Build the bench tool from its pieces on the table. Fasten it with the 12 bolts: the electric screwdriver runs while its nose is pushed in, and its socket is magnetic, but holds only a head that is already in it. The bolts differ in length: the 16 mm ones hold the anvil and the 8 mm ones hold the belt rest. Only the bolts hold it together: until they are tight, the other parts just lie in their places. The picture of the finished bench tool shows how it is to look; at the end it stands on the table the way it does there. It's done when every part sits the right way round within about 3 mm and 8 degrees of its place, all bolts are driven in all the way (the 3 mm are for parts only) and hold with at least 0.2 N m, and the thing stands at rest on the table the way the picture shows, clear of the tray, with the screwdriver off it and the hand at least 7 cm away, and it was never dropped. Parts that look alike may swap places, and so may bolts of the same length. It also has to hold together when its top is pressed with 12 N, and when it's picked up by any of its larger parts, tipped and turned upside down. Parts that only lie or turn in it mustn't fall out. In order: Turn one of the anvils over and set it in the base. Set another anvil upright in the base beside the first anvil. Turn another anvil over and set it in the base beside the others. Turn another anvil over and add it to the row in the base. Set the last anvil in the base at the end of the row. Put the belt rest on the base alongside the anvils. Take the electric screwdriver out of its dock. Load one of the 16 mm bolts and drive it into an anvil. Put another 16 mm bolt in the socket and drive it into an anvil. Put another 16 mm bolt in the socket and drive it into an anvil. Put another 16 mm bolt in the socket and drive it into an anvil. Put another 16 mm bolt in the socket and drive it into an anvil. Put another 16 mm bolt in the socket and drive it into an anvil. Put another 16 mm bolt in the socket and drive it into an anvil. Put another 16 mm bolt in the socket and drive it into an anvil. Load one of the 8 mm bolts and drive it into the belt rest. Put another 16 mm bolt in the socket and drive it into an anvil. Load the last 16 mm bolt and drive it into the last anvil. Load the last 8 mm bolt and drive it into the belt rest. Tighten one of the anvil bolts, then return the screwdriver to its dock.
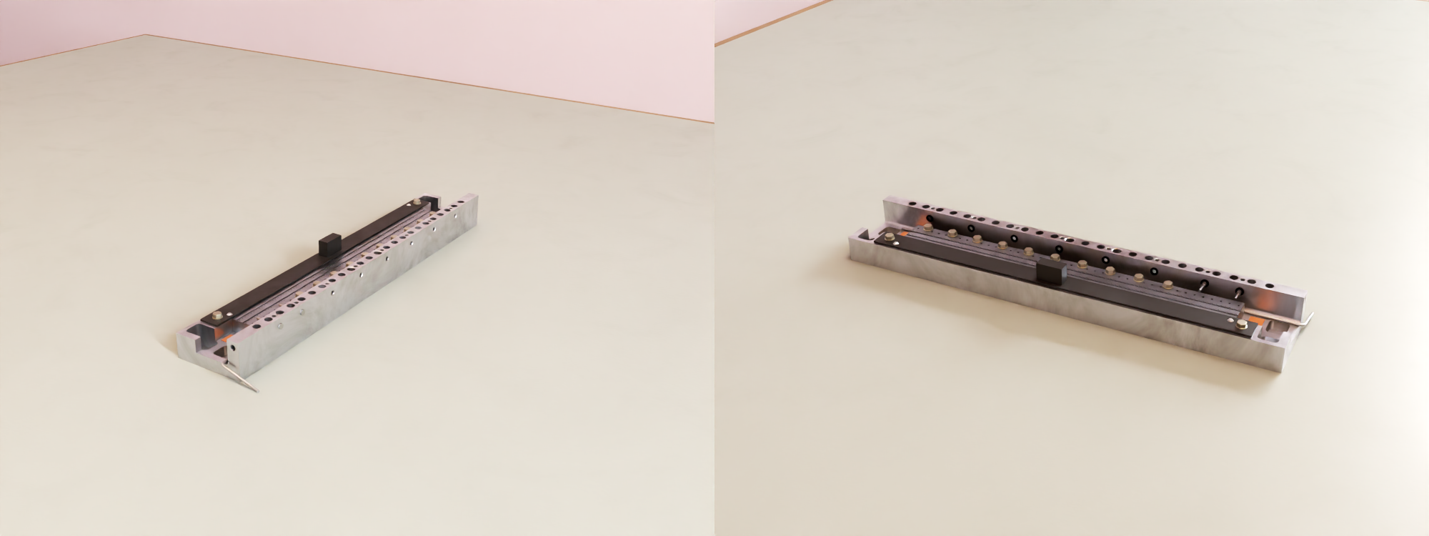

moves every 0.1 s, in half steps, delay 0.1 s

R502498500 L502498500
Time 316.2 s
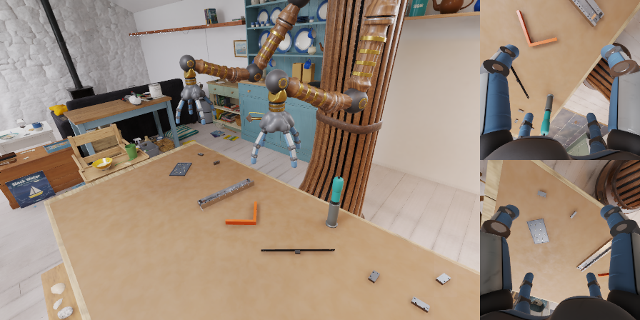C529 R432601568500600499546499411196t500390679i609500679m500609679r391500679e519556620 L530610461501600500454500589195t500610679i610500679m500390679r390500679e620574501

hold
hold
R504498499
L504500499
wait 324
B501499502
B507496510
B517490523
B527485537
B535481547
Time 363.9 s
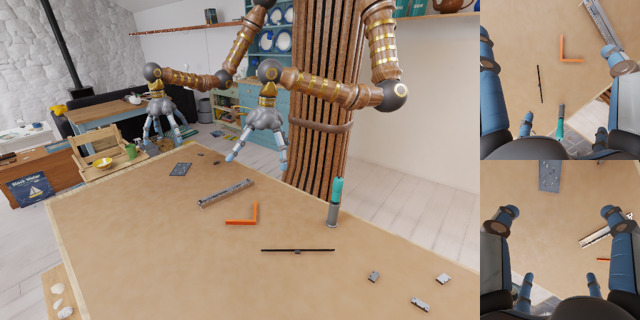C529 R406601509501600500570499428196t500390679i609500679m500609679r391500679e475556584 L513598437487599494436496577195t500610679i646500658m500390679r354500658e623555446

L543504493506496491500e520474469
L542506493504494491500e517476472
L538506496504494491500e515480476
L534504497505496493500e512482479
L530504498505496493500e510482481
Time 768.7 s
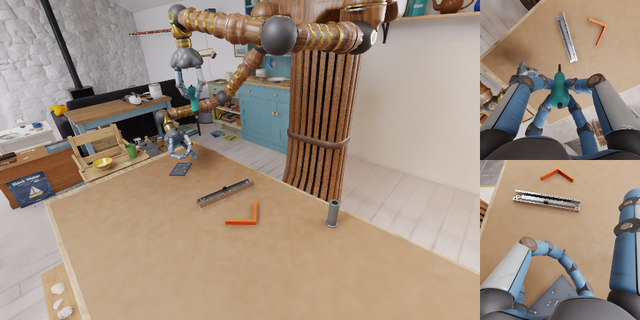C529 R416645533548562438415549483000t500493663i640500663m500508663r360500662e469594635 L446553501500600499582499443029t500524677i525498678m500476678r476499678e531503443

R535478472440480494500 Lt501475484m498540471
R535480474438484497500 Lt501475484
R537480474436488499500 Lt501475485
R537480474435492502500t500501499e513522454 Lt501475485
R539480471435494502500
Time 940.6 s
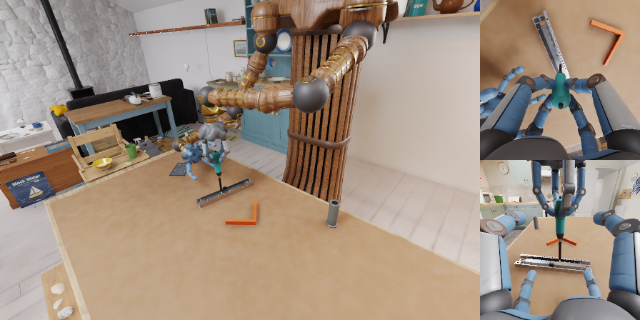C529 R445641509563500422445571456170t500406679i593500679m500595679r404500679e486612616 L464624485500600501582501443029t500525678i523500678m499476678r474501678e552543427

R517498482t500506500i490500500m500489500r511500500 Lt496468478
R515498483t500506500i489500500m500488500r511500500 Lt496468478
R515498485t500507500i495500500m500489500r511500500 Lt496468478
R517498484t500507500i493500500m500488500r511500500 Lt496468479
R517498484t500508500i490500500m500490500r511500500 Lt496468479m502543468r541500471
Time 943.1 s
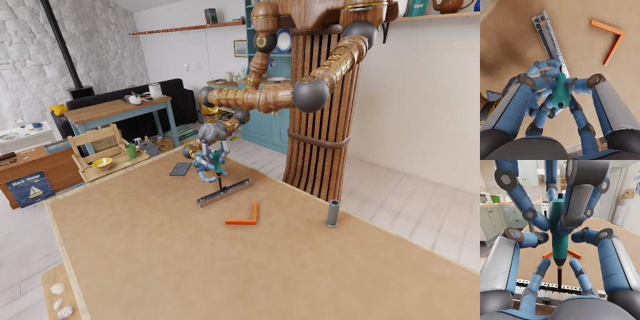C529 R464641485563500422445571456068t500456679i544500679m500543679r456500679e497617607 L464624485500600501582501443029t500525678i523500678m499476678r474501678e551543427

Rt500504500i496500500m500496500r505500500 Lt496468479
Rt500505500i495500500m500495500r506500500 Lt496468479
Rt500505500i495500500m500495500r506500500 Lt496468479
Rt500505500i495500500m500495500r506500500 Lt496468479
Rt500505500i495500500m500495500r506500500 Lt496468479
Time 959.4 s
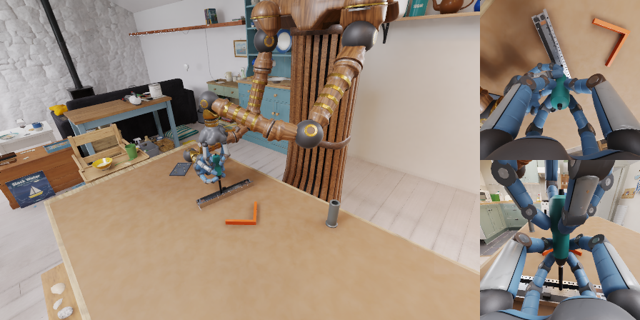C529 R465646484563500422445570455030t500474677i528504676m505523676r479497677e509621588 L464628485499600501582501443029t500524677i523500678m499476678r474500677e560588453

Rt503527483i456489465 Lt499470481
Rt503527483r533517477 Lt499470481
Rt503527483 Lt499470481
Rt504527483 Lt499470481
Rt504527483 Lt499470481
Rt504527483r532518478 Lt499470481
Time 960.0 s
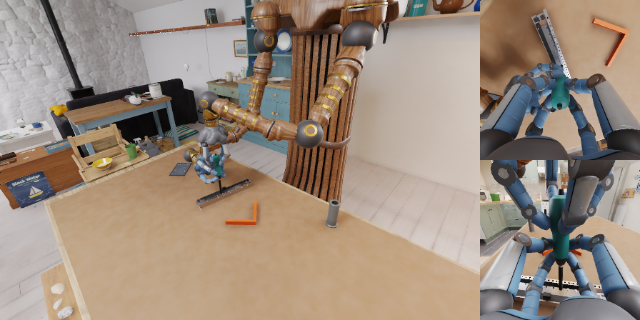C529 R465646484563500422445570455030t500474677i527504676m505523676r479497677e509621588 L464628485499600501582501443029t500524677i523500678m499476678r474500677e560588453

Rt504527483i456488465m484462472 Lt499470481
Rt504527483 Lt499470481
Rt504527483 Lt499470481r543498467
Rt504527483 Lt499470481
Rt504527483 Lt499470481
Rt504527483i455488464r532519478 Lt499470481
Rt504527483m483462472 Lt499470481i460502472
Rt504527483 Lt499470481
Rt504527483i456487465 Lt499470481
Rt504527483 Lt499470481
Rt504527483r532520478 Lt499470481
Rt504527483 Lt499470481
Rt504527483i455487464 Lt499470481
Rt504527483m482462472r531520478 Lt499470481
Rt505527483i456486464 Lt499470481
Rt505527483 Lt499470481
Rt505527483 Lt499470481
Rt505527483 Lt499470481
Rt505527483 Lt499470481
Rt505527483r531521478 Lt499470481
Rt505527483m481462472 Lt499470481
Rt505527483 Lt499470481
Rt505527483 Lt499470481r543499467
Rt505527483 Lt499470481i460501472
Rt505527483i455486464 Lt499470481
Rt505527483 Lt499470481
Rt505527483 Lt499470481
Rt505527483i455485463 Lt499470481
Rt505527483r532521478 Lt499470481
Rt505527483m480462472 Lt499470481
Rt505527483 Lt499470481
Rt505527483 Lt499470481
Rt505527483 Lt499470481
Rt505527483 Lt499470481
Rt505527483 Lt499470481
Rt505527483 Lt499470481
Rt505527483 Lt499470481
Rt505527483 Lt499470481
Rt505527482 Lt499470481
Rt505527482m479462471 Lt499470481i461501473
Rt505527483 Lt499470481r544499467
Rt505527483 Lt499470481
Rt505527483 Lt499470481
Rt505527482 Lt499470481
Rt505527482 Lt499470481m501544468
Rt505527482 Lt499470481
Rt505527482r532521477 Lt499470481
Rt505527482 Lt499470481
Rt505527483 Lt499470481r544499466
Rt505527483m478463472 Lt499470481
Rt505527482 Lt499470481
Rt505527482 Lt499470481
Rt505527482 Lt499470481
Rt505527482 Lt499470481
Rt505527482 Lt499470481
Rt505527482 Lt499470481
Rt505527482 Lt499470481
Rt505527482m478463471 Lt499470481
Rt505527482 Lt499470481
Rt505527482 Lt499470481
Rt505527482 Lt499470481i461500473
Rt505527482m477463471 Lt499470481
Rt505527482 Lt499470481
Rt505527482 Lt499470481
Rt505527482 Lt499470481
Rt505527482 Lt499470481
Rt505527483 Lt499470481
Rt505527483 Lt499470481
Rt505527483 Lt499470481
Rt505527482 Lt499470481
Rt505527482 Lt499470481
Rt505527483i455484463 Lt499470481
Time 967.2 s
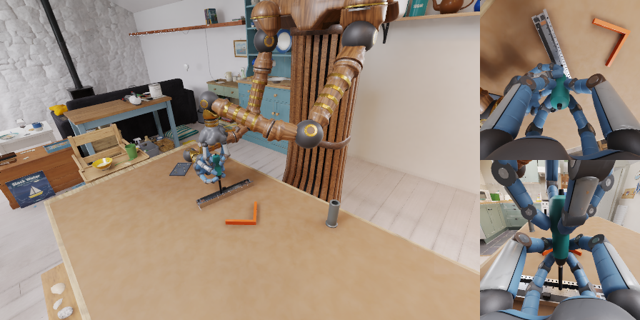C529 R465646484563501422444570455031t500473677i527504676m504523677r479497677e509621588 L464628485499600502582501442029t500524677i523500678m500476678r474500677e560588453

Rt505527483m476463471 Lt499470481
Rt505527483 Lt499470481
Rt505527483 Lt499470481i461500474
Rt502517490i467492478m484475484r522512487 L505502497t499470481
Rt500503499i494498498m497495499r504503499 Lt499470481m501544467
Rt500499500i501500500m500501500r499500500 Lt499470481
Rt500499500r499501500 Lt499470481
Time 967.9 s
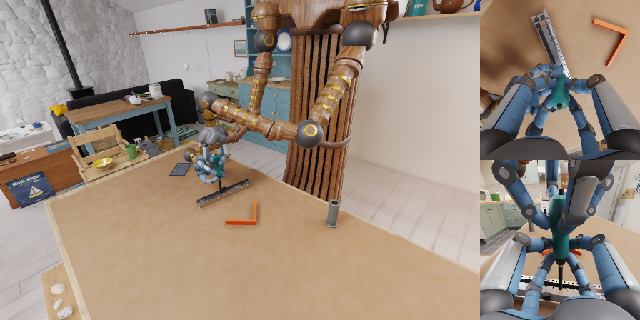C529 R465646484563500422444570455033t500472677i529504677m505524677r478496678e509621588 L464628485500600502582501443029t500524678i523500678m499476678r474500677e560588453

Rt500499499i500499499m498502499r498501499 Lt499470481
Rt500499499i500499499r498501500 Lt499470481
Rt500492500i507498500m497511501r488502501 L504504499t499470481
Rt500484501i516497501m496520501r479503501 Lt499470481
Rt500481501i519496501m496519501r481503501 Lt499470481
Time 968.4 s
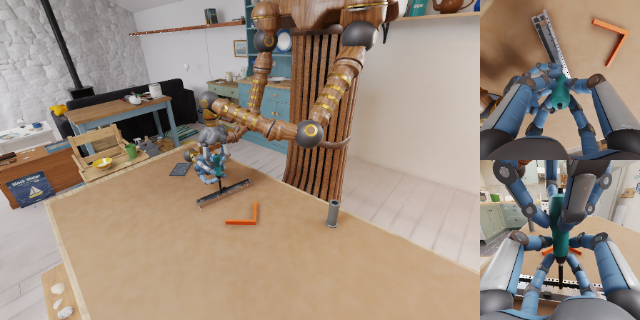C529 R464647485563500422445571456042t500467677i532504677m504528677r474497678e509621588 L464628485500600501582501443029t500524678i523500678m499476678r474500677e560588453

Rt500491501i511498501m498511501 Lt499470481i462500474
Rt500500501i502499501 Lt499470481
Rt500503500r498500500 Lt499470481
Rt500502500 Lt499470481r544499465
Lt499470481
Ri499500500 Lt499470481
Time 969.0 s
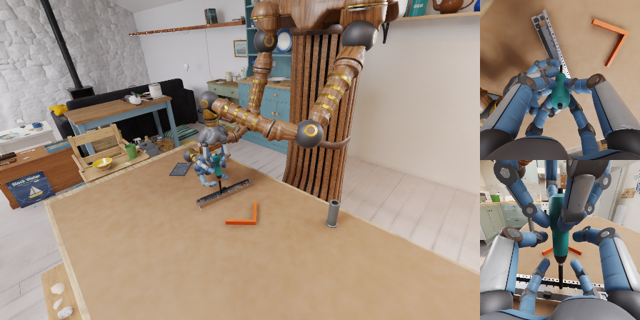C529 R464646485563500422445571456073t500454679i546500679m500546679r455500679e509621588 L464628485500600501582501443029t500525678i523500678m499476678r474501677e560588453

Lt499470481
R501498504t500499500i500499500r499500500 Lt499470480
R496498511i501500500 Lt499470480
R488498519t500497500i503500500m500502500r497500500 Lt499470480m501543468
R478498529t500498500 Lt499470480
R466498540t500496500i504500500m500505500r496500500 Lt499470481
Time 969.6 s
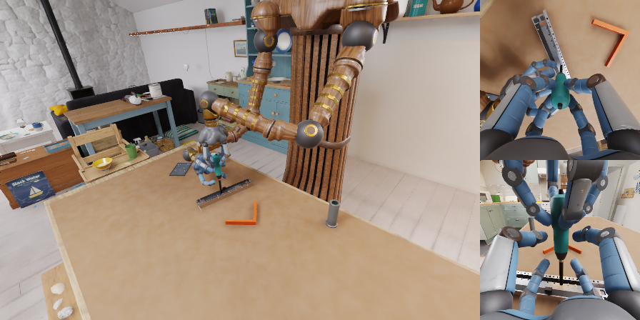C529 R462646488563500422445571456075t500452679i548500679m500547679r453500679e509621589 L464628485500600501582501443029t500525678i523500678m499476678r474501677e560588453

R458498552r496500500 Lt499470481
R457498556t500496500i504500500m500504500r496500500 Lt499470480
R460498553t500497500i503500500m500503500r496500500 Lt499469480
R465498546t500496500i504500500m500504500r496500500 Lt499469480i462501474r544498465
R473498536t500498500 Lt499470480
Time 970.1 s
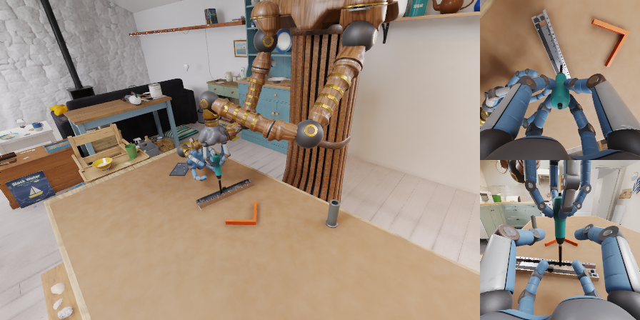C529 R450646502563500422445571456086t500447679i553500679m500552679r447500679e502620590 L464628485500600501582501443029t500525678i523500678m499476678r474501677e560588453

R483498524r499500500 Lt499470480m502544468
Lt499469480
R500498502 Lt499469480
Lt499469480i462500474
Lt499469480
Lt499469480
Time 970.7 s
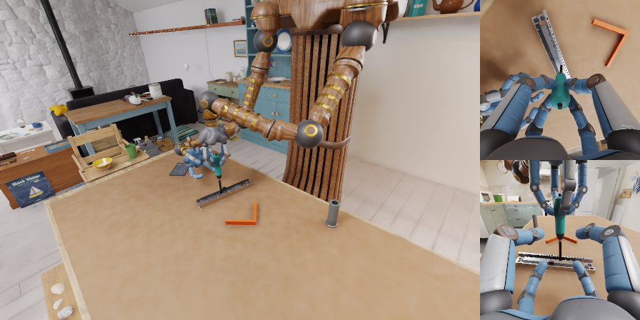C529 R447646506563500422445571456090t500446679i555500679m500555679r445500679e499618591 L464628485500600502582501443029t500525678i523500678m500476678r474500677e560588453

Lt499469480
Lt499469480
Lt499469480
Lt499469480
Lt499469480
Lt499469480
Lt499469480r544499465
Lt499469480m501543468
Lt499469480
Lt499469480
Lt499469480
Lt499469480
Lt499469480
Lt499469480
Lt499469480
Lt499469480
Lt499469480i462500475
Lt499469480
Lt499469480
Lt499469480
Lt499469480
Lt499469480
Lt499469480
Lt499469480
Lt499469480
Lt499469480
Lt499469480
Lt499469480
Lt499469480
Lt499469480
Lt499469480
Lt499469480
Lt499469480
Lt499469480
Lt499469480
Lt499469480
Lt499469480
Lt499469480
Lt499469480m500543468
Lt499469480
Lt499469480
Lt499469480
Lt499469480m501543468
Lt499469480
Lt499469480
Lt499469480
Lt499469480
Lt499469480i463500475
Lt499469480
Lt499469480
Lt499469480
Lt499469480
Lt499469480
Lt499469480
Lt499469480
Lt499469480
Lt499469480
Lt499469480
Lt499469480
Rt500495501i508500502m500504501r492500502 Lt499469480
Rt500480504i532500503m500519504r468500504 Lt499469480
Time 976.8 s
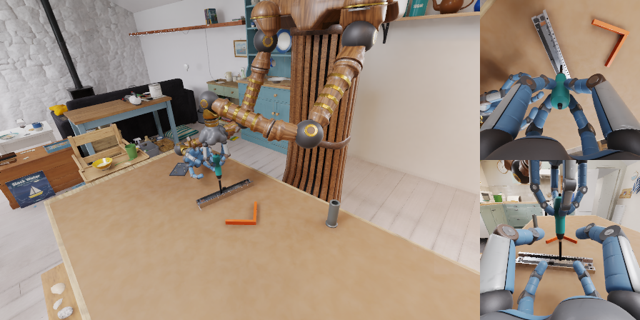C529 R447646506563500422445571456090t500445679i555500679m500555679r445500679e499618591 L464628485500600501582501443029t500524678i523500678m499476678r474500677e560588453

Rt500463504i566500494m500539504r434500494 Lt499469480
Rt500455499i575500481m500546499r425500481 Lt499469480
Rt500466496i556500477m500536496r444500477 Lt499469480r545498464
Rt500483496 Lt499469480i463501476m502543469
Rt500493498r490500492 Lt499469480
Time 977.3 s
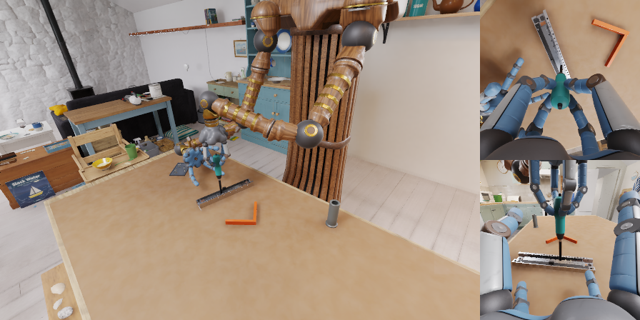C529 R447646506563500422445571456187t500397681i635500667m500603681r365500667e499618591 L464628485500600501582501443029t500524678i523500678m499476678r474500677e560588453

Ri505500496r495500495 Lt499469480
Lt499469480m501543469
Ri504500496r497500497 Lt499469480
Rt500501500r495500496 Lt499469480
Re491498508 Lt499469480
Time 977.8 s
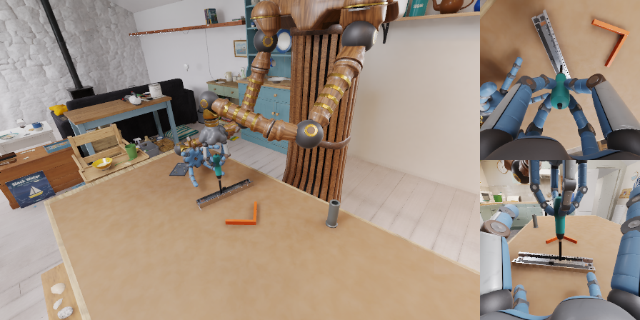C529 R447646506563500422445571456196t500389679i645500659m500610679r358500661e499618591 L464628485500600502582501443029t500525678i523500678m500476678r475500677e560588453

Rr497500497 Lt499469480i463500476
Re487496517 Lt499469480
Re484494522 Lt499469480
Re486494521 Lt499469480
Re486496519 Lt499469480m500543469
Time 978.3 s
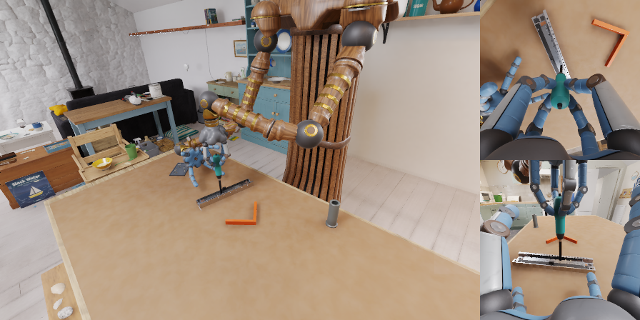C529 R447646506563500422445571456196t500391679i646500658m500610679r354500657e497618595 L464628485500600502582501443029t500524678i523500678m500476678r475500677e560588453

Re486496519 Lt499469480
Re484494520 Lt499469480
Re482492522 Lt499469480
Re482492522 Lt499469480
Re482492522 Lt499469480
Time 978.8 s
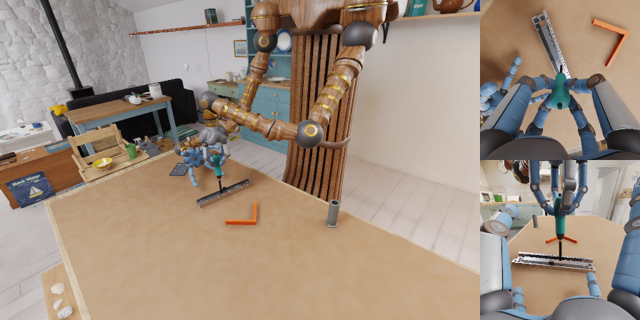C529 R447646506563500422445571456196t500391679i646500658m500610679r354500657e495617601 L464628485500600502582501443029t500524678i523500678m500476678r474500677e560588453

Re480490523 Lt499469480
Re479488525 Lt499469480
Re477488525 Lt499469480
Re475486526 Lt499469480
Re473484526 Lt499469480i463499476r545499464
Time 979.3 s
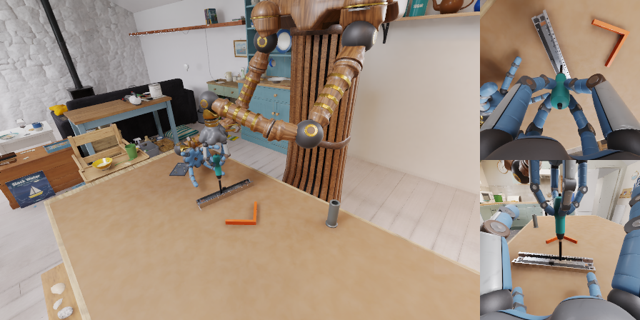C529 R447646506563500422445571456196t500391679i646500658m500610679r354500657e491615607 L464628485500600502582501443029t500524678i523500678m500476678r474500677e560588453

Re473484526 Lt499469480
Re471482527 Lt499469480
Re469480525 Lt499469480i463500476
Re468478523
Re466478524
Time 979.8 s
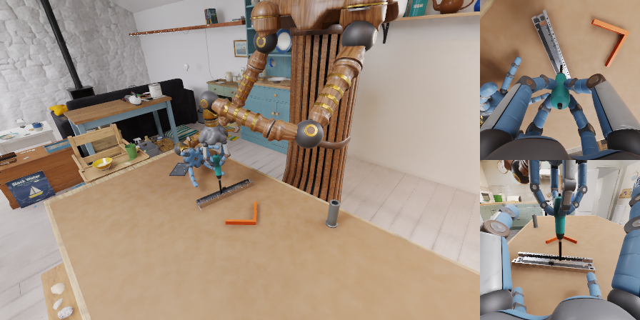C529 R447646506563500422445571456196t500391679i646500658m500610679r354500657e484611615 L464628485500600502582501443029t500524678i523500678m499476678r474500677e560588453

Re468478521
hold
hold
hold
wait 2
Lm501543469
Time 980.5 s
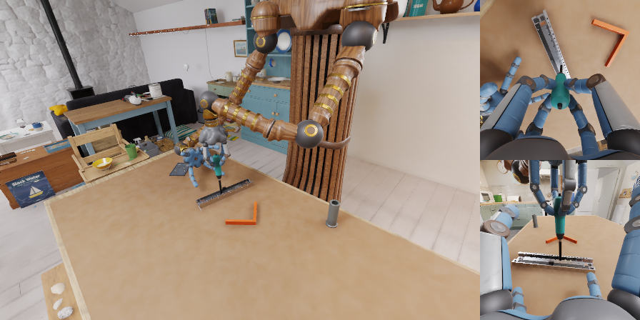C529 R447646506563500422445571456196t500391679i646500658m500610679r354500657e479607620 L464628485500600502582501443029t500524678i523500678m500476678r474500677e560588453

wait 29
Lt500469479
hold
hold
hold
hold
hold
R502496502500500502500t500503500m500498499
R499486504498500511500t500505500m500495499 L502498500e497492495
R492476512495498524500t500507500m500493500 L504490499e495484487
R486472521491496537500t500509500m500494500 L504484499e492480483
R483472526489496545500t500506502i498500502m500490503r502500502 L502476498e490476480
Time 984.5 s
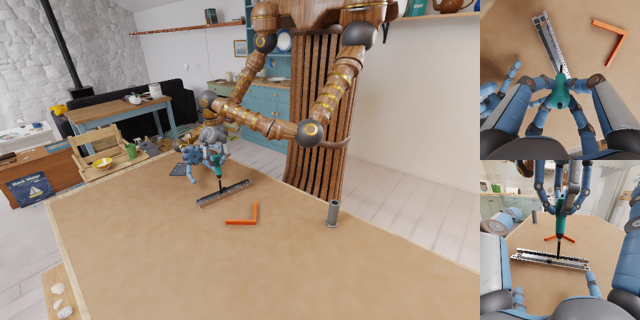C529 R445644508563506423437562453187t500397679i646500658m500603679r354500657e479606622 L465627485500600501582501443029t500525678i523500679m500476678r474500677e560586451

R480472529488494552500t500516503i494500505m500474504r507500506 L502458498e484464473
R478474531488490558500t500522503i492500506m500464503r507500506 L504444501e481450467
R476478532488486560500t500528501i492500506m500458499r508500506 L502428502e474428454
R474484532488484558500t500526497i492500506m500463494r508500506 L497414503i462499475e468404445
R476488530487482556500t500530492i492500505m500464487r508500506 L489406506e461386449
